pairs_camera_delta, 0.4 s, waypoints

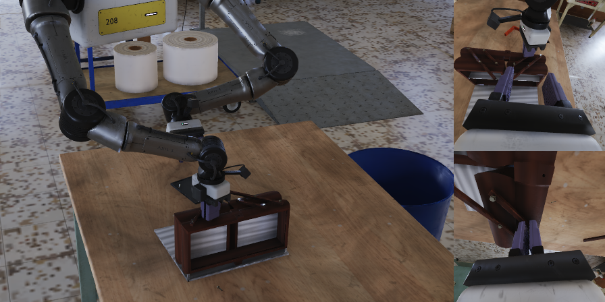R -42 160 1830, -2 88 47, 66 37 -66, 6. L -94 7 1925, 31 74 -61, -94 14 -31, 54. Base. Camera 1174, 2 -89 -46

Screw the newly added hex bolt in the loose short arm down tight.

R: position x=+0 y=+0 z=-1 rotation rx=+0.3 ry=-24.4 rz=-13.1 grip=+15 | L: position x=+0 y=+0 z=+0 rotation rx=+0.0 ry=-0.4 rz=-0.3 | base forward=+0 left=+0 turn_left=+0.0
